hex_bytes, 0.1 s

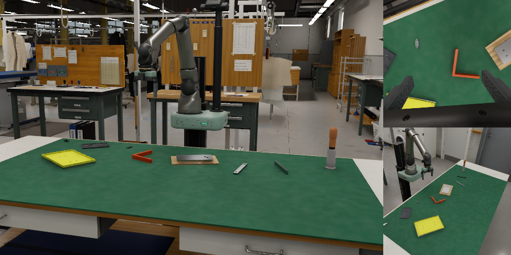R -239 219 1976, 0 100 0, 88 0 -47, 110. Base. Camera 532, 0 20 98, 100 -1 0

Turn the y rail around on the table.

80F8E289C8028028B2000800800800
